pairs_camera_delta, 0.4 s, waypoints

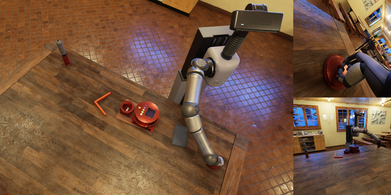R 419 407 1168, -10 52 85, 99 1 11, 0, tips 15 31 89, 15 48 91, 6 37 53, -8 36 47. Base. Camera 1168, 10 -51 -85

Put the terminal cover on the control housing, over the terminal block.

position x=+1 y=-3 z=-6 rotation rx=+0.0 ry=-0.1 rz=+0.1 grip=+1 thumb thumb_x=+1 thumb_y=+6 thumb_z=-3 index index_x=+1 index_y=-6 index_z=-3 middle middle_x=+0 middle_y=+0 middle_z=+1 ring ring_x=+0 ring_y=+0 ring_z=+0 | base forward=+0 left=+0 turn_left=+0.0
